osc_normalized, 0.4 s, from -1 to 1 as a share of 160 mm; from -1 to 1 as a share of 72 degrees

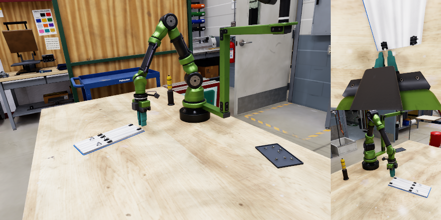R 303 -15 36, 7 3 -100, 24 -97 -1, 13. Camera 621 1013 473, -38 -86 -33, -90 43 -8

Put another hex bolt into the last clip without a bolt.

[0.000, 0.000, 0.022, 0.000, 0.000, 0.000, 0.72]
